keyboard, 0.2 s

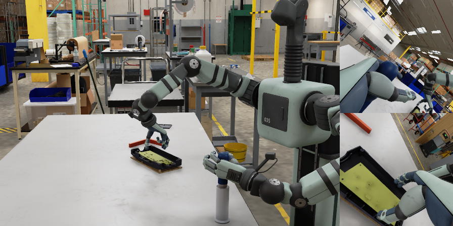R -64 510 1642, -13 99 -1, 86 12 50, 68, tips 13 -1 104, 19 80 105, 6 79 105, -9 34 55. L 145 395 1182, -25 -17 95, 94 17 28, 41, tips 18 -7 106, 18 -53 103, 4 -68 103, -10 -75 104. Base. Camera 589, 0 22 98, 100 1 0

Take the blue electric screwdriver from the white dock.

L> x41 thumb 4 -16 -12 index 0 -2 -24 middle 1 6 -29 ring 1 16 -43
